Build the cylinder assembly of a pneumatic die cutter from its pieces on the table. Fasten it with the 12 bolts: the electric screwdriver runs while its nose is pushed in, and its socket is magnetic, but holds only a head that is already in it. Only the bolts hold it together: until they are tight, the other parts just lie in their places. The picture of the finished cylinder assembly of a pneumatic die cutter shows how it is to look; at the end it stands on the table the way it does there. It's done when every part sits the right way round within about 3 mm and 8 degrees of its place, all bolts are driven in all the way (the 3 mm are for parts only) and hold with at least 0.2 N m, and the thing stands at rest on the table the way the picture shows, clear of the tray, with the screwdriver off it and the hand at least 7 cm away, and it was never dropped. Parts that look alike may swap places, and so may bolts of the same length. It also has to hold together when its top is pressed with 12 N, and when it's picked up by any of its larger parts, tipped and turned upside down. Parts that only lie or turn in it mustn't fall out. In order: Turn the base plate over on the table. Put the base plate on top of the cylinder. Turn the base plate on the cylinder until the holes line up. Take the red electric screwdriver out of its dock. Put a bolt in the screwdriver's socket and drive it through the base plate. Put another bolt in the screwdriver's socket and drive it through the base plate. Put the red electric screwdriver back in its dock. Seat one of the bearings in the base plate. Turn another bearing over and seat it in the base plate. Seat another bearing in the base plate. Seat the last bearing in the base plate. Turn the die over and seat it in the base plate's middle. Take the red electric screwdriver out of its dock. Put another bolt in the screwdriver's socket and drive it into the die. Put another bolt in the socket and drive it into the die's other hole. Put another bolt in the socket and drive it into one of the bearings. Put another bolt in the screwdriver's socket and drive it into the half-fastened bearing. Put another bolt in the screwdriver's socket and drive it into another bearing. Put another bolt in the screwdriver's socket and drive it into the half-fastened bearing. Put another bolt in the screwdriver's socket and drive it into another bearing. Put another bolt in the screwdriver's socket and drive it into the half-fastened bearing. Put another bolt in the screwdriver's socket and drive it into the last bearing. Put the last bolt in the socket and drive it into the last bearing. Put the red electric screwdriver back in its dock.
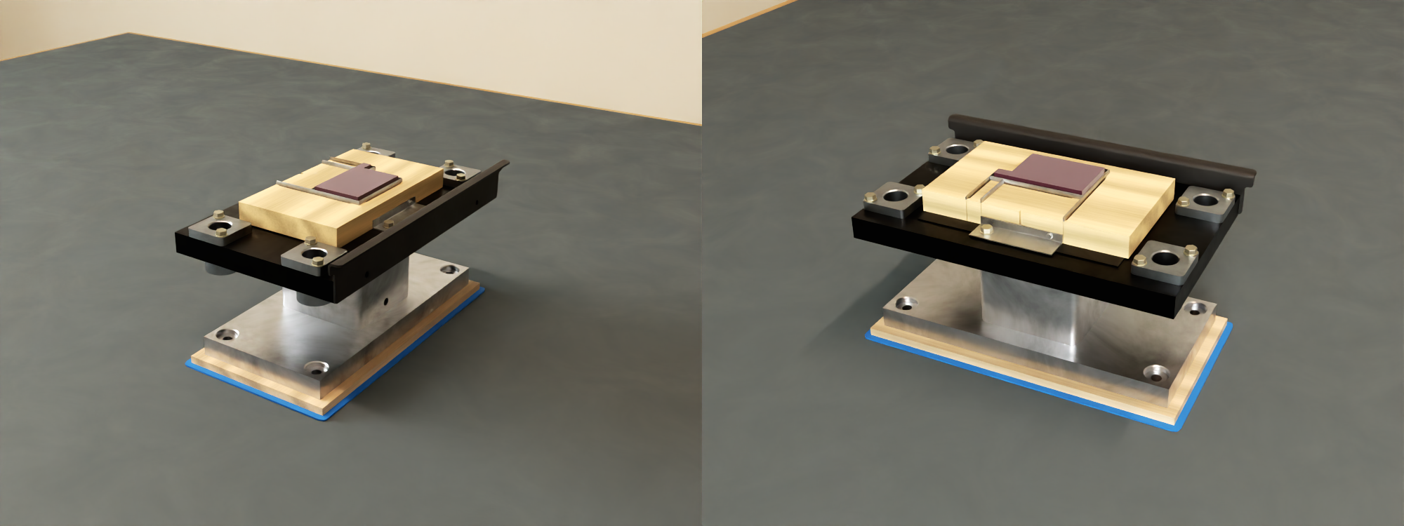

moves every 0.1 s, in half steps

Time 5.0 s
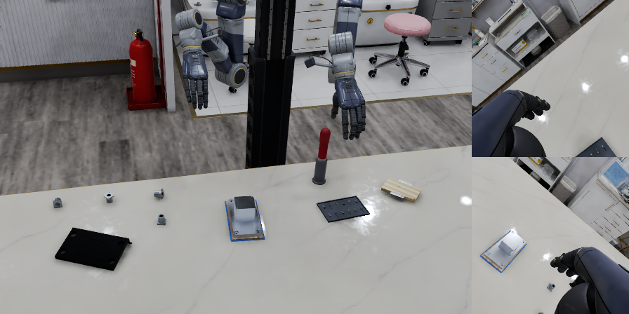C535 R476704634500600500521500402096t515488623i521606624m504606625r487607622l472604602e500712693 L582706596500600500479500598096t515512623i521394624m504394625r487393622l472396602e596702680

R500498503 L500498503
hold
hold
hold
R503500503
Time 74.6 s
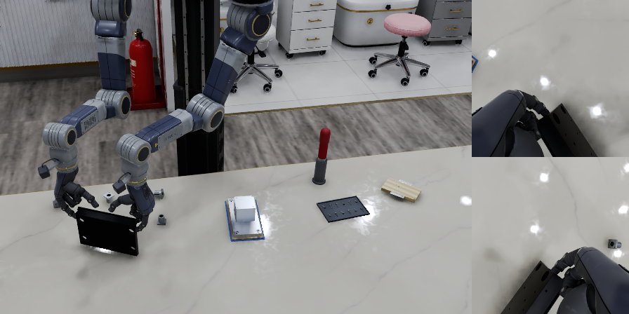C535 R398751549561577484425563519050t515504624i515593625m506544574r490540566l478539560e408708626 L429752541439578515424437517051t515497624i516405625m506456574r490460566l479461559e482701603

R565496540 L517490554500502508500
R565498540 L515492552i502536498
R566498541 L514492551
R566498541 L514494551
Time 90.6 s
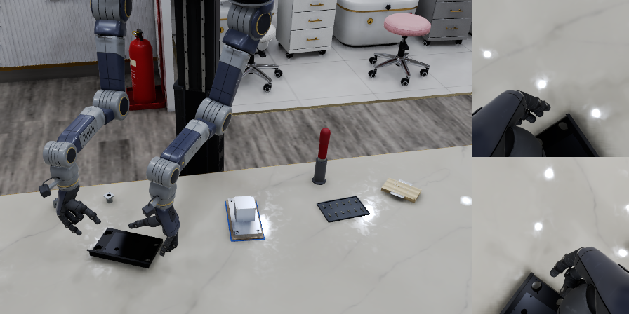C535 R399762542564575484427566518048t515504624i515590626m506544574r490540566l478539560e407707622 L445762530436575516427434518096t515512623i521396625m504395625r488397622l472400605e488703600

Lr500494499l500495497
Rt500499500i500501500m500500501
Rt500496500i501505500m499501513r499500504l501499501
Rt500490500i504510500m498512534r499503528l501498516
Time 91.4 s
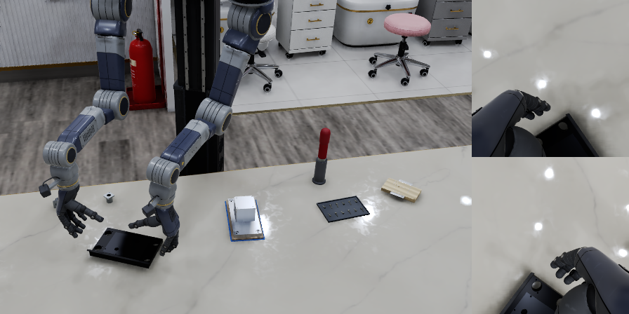C535 R399762542564575484427566518096t515488623i520605624m504598625r487598623l473588608e407707622 L445762530436575516427434518096t515512623i521396625m504394625r487393622l472396602e488703600

Rm500512500r501515498l499525493
Rl500510496
Rr500505499
hold
Rl500501500
hold
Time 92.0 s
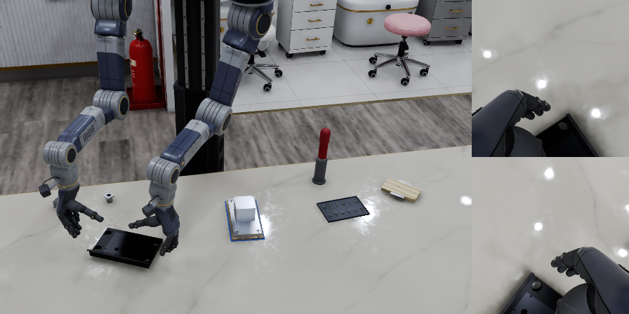C535 R399762542564575484427566518096t516488623i521606624m504606626r488607622l472604602e407707622 L445762530436575516427434518096t515512623i521396625m504394625r487393622l472396602e488703600

hold
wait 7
R506502506t499513502i500488502m500492500r500491500l500493504 L501502507t500487502i500508501m500508500r500508500l500506503
R516506513497500503500t499517502i500484502m500488500r500488500l500490505 L500506517497502500500t500483502i500512501m500512500r500512500l501508505
R527512521497502506500i500486501m500489500r500488500l500490504 L496512527494502497500t500486501m500511500r500512500
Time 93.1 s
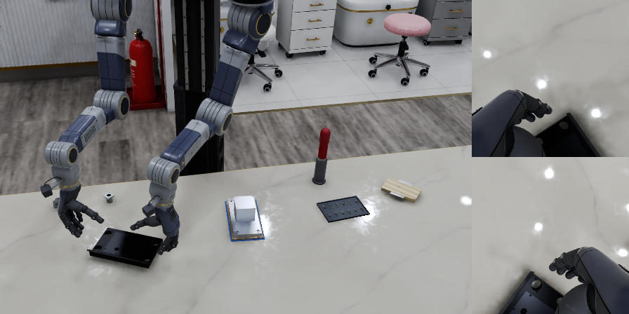C535 R400763543563575483427566517084t515498625i521595626m504599626r488599622l473596606e408708624 L445763531436575515427434519084t515502625i521404627m504401625r487401622l472401605e489704602

R532516527496502507500t500503500i500498500m500490500r500495500 L491516537493502496500t500497500i500505499m500505500r500505500l501508504
R532516527496502507500t500501499i500498499m500495499r500495500 L490518538493502496500t500499500i500499499m500505500r500505500
R528512523496502507500t500499500i500502500m500501500r500496500 L491514531494502497500i500502500m500505500r500504500l500501501
R520508514t500511500i500495500m500499500 L494510520l500501500
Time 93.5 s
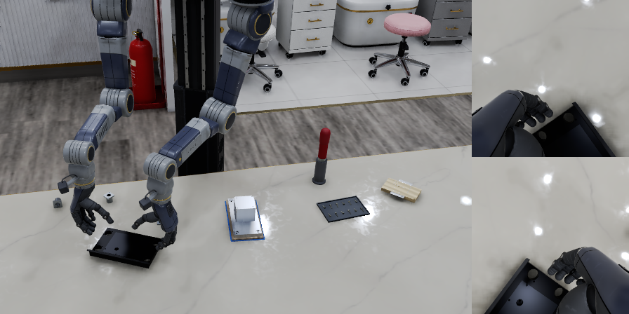C535 R407766548559578480423562517072t515503625i521590626m504591625r488591622l473591608e410710632 L443766538439578512425438523073t515497625i521408626m504409625r488409622l473408608e491707608

Rt501525498i500488500m500494500 Lt500498500i500501500m500501500
R501500501500500500500t502535495i500481499m500489499 L501500501499500501500t500484499i500507500m500503499
Rt500491500i500504500m499500500 L500498500t501470497i500514500m500507499
Rm500504500 Lt502467494i500517499m500510499l499497499
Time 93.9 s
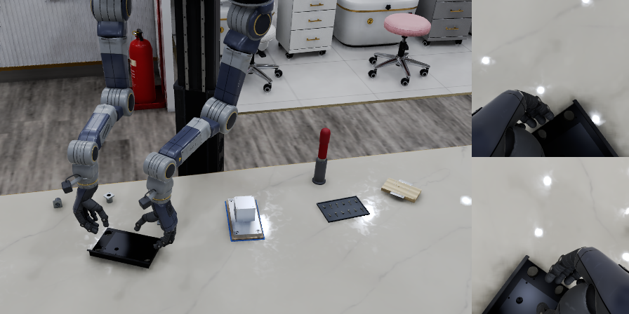C535 R407767548558579480423562517037t516528623i521578626m504584625r488590622l473591608e410710633 L442767539438578512425438523052t515482624i521417626m504414625r488410622l474412609e492707609

Lt500514500i500494499m500497500
Lt499526502
Lm500493501
hold
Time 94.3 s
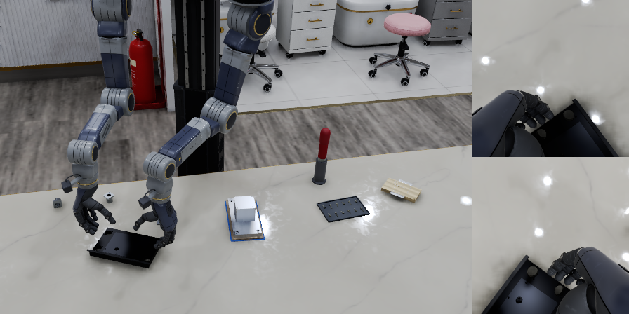C535 R407767549559579480423562517069t515505625i521589626m504589625r488590622l473591608e410710633 L442767539438578512426438523067t515493625i521412625m504411625r488410622l473411609e492707609

hold
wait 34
L501500501
R501508501 L500508500499500499500
R501518499 L499520499
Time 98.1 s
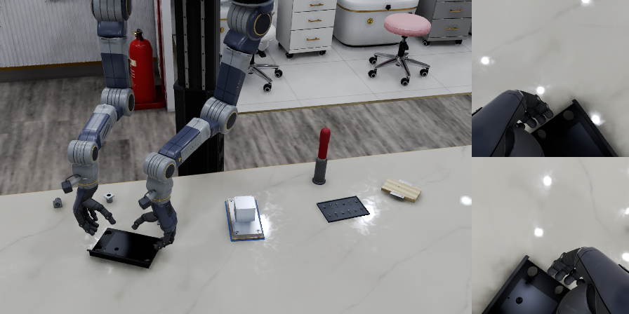C535 R407767549559579480423562517070t515505625i521589626m504589625r488590622l473591608e410710633 L442768539439578512425438524070t515496625i521411625m504411625r488410622l473411609e492707609

R500528497 L499526499
R499532499 L499528499499500499500
R499530501499502501500 L500526500
R497522503 L501520501
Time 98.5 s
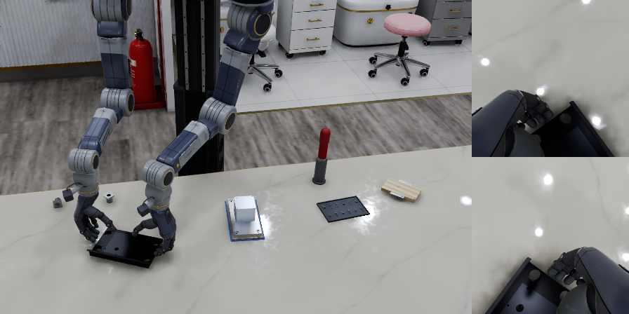C535 R407774548558579479423562517070t515505625i521589626m504589625r488590622l473591608e410710632 L442774538440579511425439524070t515496625i521411625m504411625r488410622l473411609e491706608

R500514503 L503512503500500500500
R501510501 L503508503
R501506501 L503506503
R501504501 L500504503
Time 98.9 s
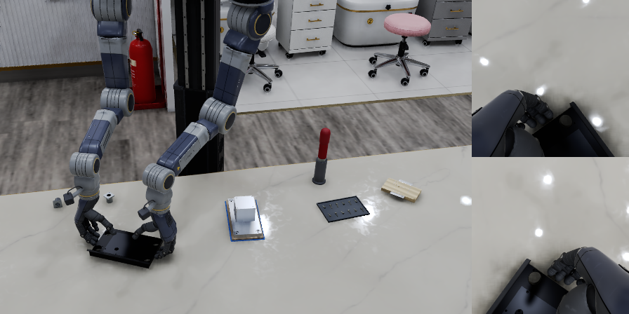C535 R407777548558579479423561517070t515505625i521589626m504589625r488590622l473591608e410710632 L442777539440579511425439524070t515496625i521411625m504411625r488410622l473411609e491706607

hold
L500500503
Ri501500499
hold
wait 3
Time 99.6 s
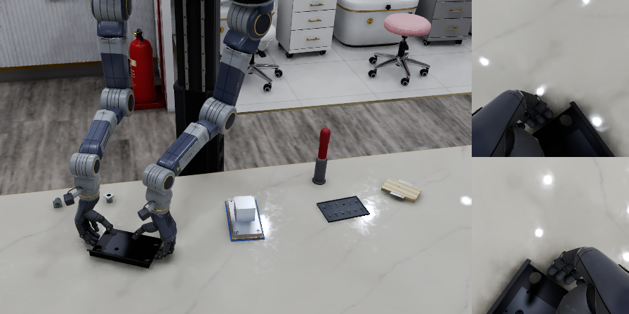C535 R407777548558579479423561517070t515505625i521589625m504589625r488590622l473591608e410710632 L442777539440579512425439524070t515496625i521411625m504411625r488410622l473411609e491706608

R504498501 L497500503
R508498500 L493500504
R513498499 L489498506
R514498497 L489498506
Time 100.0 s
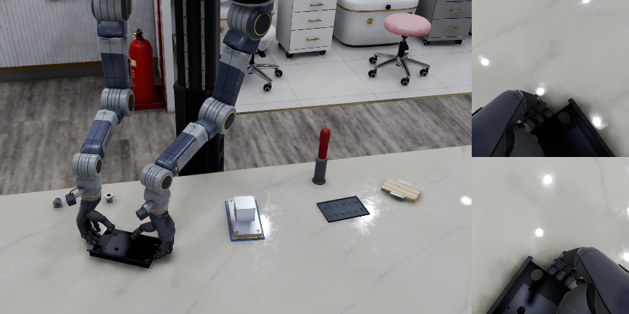C535 R409777548558579479423561517071t515505625i522591625m504591625r488590622l473591608e410710632 L440777539440579511424439524072t515496625i521409625m504409625r488410622l473411609e490706607

R514498497 L487498504
R514500497i499498501 L487498504
R514500497i499496501m500496501 L486498506i500504501m499504500
R516500499r500498500 L486500506m499505500r500502500
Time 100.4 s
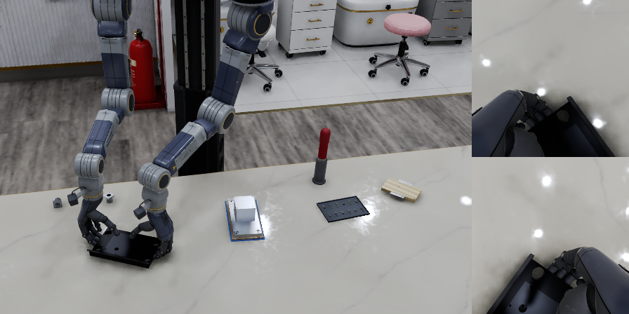C535 R409777548557580479422560518074t515505625i521594625m504594625r488592621l473591608e411710631 L439777540441580511424440524075t515496625i521406625m504406625r487408621l473411609e490706607

R517502497i500493501m500494501 L484500504i500507501m499507500
R517502497m500492501r500497500 L483500506i500508501m500508500r500503500
R518502496i500491501m500491501r500496500 Li500509501m500509500r500504500
R520502497i499490501m500490501 L482500507i500510501m500510500
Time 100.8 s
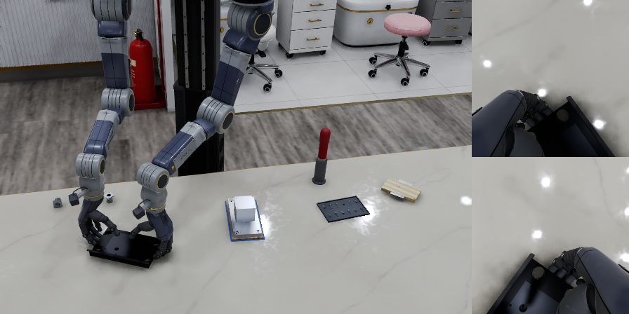C535 R410777547556580479421559518075t515505625i521594625m504594625r487592621l473591608e411710631 L439777540442580511423441524075t515496624i521406625m504406625r487408621l473411609e489706607

R520502497i499489501r500495500 Li500511501m500511500r500505500
Ri499488501m500488500 Li500512501m500512500
R521502496i500487501m500487500r500494501 L480500506m500513500
Ri500487501m500487500 Li501513501r501506501
Ri500486501m500486500r500494501 Li501514501m500514500
Ri500485501 Li500515501m500515500
Rm500485500r500494500 L479498507i500515501m500515500r500506500
R521500496i499484501m500485500r500494500 L479496507i500515501m500515500
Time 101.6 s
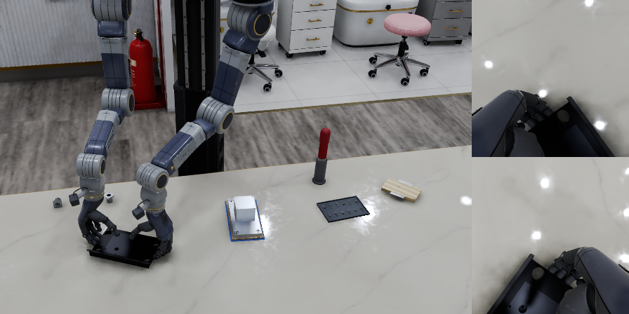C535 R409777547555581480421559518073t515505625i521592625m504593625r487591622l473591608e411710631 L440777540442581511422442524073t515496624i521408625m504408625r488409622l473410609e489706607

R521496496i499484500m500484500r500494500 L479494507i500516501m500516500r500506500
R523492497m500484499r500494500 L479490507
R523490497i500486500m500485499r500495500 L479488507i500514500m500515499
R521486496 L479484504r500504500
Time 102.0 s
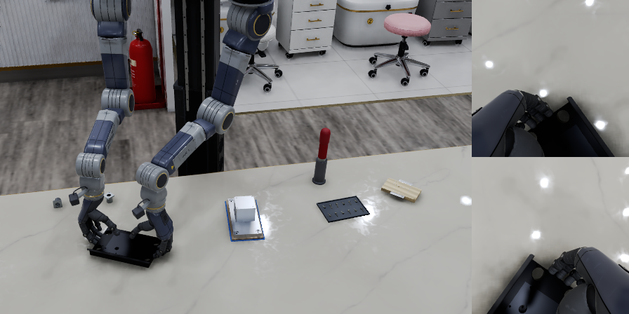C535 R409776548555581480421559518072t515505625i521591625m504593626r487589622l473591608e411710632 L440777540442581511422442524073t515496624i522409626m504407626r488411622l473410609e490706607

R521484493i500486500m500484499 L479482504m500516499
R521486493m500483498 L479484504i499514500m500517498
R521490493r501496500 L479488504m500518498
R521492493m500482498 L477488506i499515500
